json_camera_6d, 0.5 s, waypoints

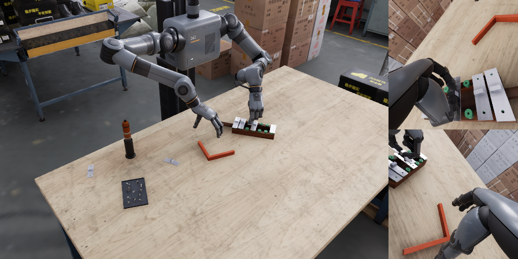R 61 -5 1454, 0 81 59, 94 20 -28, 96, tips 17 -13 122, 29 106 123, 6 107 125, -18 107 121. L 288 -49 1623, 1 81 59, -8 -59 80, 0, tips 17 -36 107, 25 -55 108, 6 -45 65, -13 -42 58. Base. Camera 991, -1 -81 -59
{"right": {"position": [0.061, -0.005, 1.454], "rotation": [0.347, -0.554, 0.757, 0.938, 0.201, -0.282], "gripper": 0.096, "thumb": [0.017, -0.013, 0.122], "index": [0.029, 0.106, 0.123], "middle": [0.006, 0.107, 0.125], "ring": [-0.018, 0.107, 0.121]}, "left": {"position": [0.288, -0.049, 1.623], "rotation": [-0.997, 0.053, -0.063, -0.082, -0.589, 0.804], "gripper": 0.000, "thumb": [0.017, -0.036, 0.107], "index": [0.025, -0.055, 0.108], "middle": [0.006, -0.045, 0.065], "ring": [-0.013, -0.042, 0.058]}, "base": [0.000, 0.000, 0.000]}

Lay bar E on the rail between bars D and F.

{"right": {"position": [0.061, -0.005, 1.455], "rotation": [0.347, -0.554, 0.757, 0.938, 0.201, -0.282], "gripper": 0.096, "thumb": [0.017, -0.013, 0.122], "index": [0.029, 0.106, 0.124], "middle": [0.006, 0.107, 0.125], "ring": [-0.018, 0.107, 0.121]}, "left": {"position": [0.277, -0.039, 1.629], "rotation": [-0.997, 0.053, -0.064, -0.083, -0.589, 0.804], "gripper": 0.000, "thumb": [0.018, -0.038, 0.106], "index": [0.025, -0.052, 0.107], "middle": [0.006, -0.044, 0.066], "ring": [-0.013, -0.042, 0.058]}, "base": [0.000, 0.000, 0.000]}
